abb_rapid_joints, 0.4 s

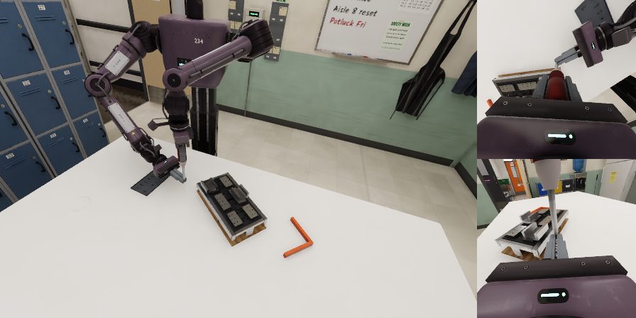R joints 52 31 -123 79 43 9 -115, 482 32 104, 49 86 -17, 87 -50 -1, 2. L joints 108 12 -121 92 -62 17 -76, 487 40 238, 0 0 -100, -91 -42 0, 33. Torso joints 818. Base. Camera 1137 272 753, -79 -2 -61, -9 99 9
T_ROB_R: MoveAbsJ [52.5,30.9,-122.5,78.9,43.1,9.4,-114.6], vmax, fine, tool0;
T_ROB_R: g_MoveTo 1.7;
T_ROB_L: MoveAbsJ [108.3,12.4,-121.2,91.8,-62.5,17.0,-76.5], vmax, fine, tool0;
T_ROB_L: g_MoveTo 33.4;
Set_torso [818.2];
Set_base [0.0,0.0,0.0];

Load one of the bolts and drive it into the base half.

T_ROB_R: g_MoveTo 0.2;
T_ROB_L: MoveAbsJ [107.5,12.4,-120.6,91.4,-63.2,16.2,-72.7], vmax, fine, tool0;
T_ROB_L: g_MoveTo 23.4;
Set_base [-0.1,-0.2,0.0];
